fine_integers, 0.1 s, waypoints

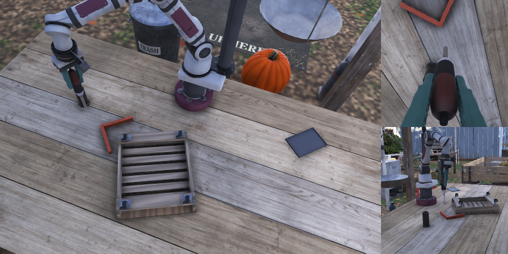R 301 -337 252, -6 -13 -99, 90 -43 0, 30. Camera 806 200 986, -54 -13 -83, -33 94 7
30066,-33692,25192,25889,16333,-1878,2972

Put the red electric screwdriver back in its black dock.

25035,-38771,25429,28494,11574,-2407,0
